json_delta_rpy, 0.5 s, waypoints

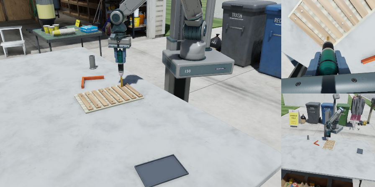R 134 -436 171, -1 1 -100, -36 -93 0, 29. Base. Camera 1304 -560 556, -88 17 -44, 20 98 0

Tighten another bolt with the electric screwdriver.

{"arm": {"position": {"x": 0.4, "y": 0.0, "z": -3.2}, "rotation": {"roll": -0.2, "pitch": 0.0, "yaw": 0.1}, "grip": 0.00}, "base": {"forward": 0.0, "left": -0.1, "turn_left": 0.0}}
